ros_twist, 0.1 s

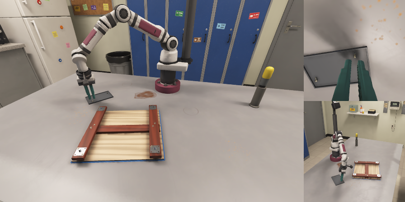R 289 -390 33, -15 -11 -98, 57 -82 0, 11. Camera 867 158 434, -81 -26 -52, -29 96 -2

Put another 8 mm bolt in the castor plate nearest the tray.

twist: {linear: {x: 0.000, y: 0.000, z: 0.045}, angular: {x: 0.00, y: 0.00, z: 0.09}}
gripper: {position: 0.015}
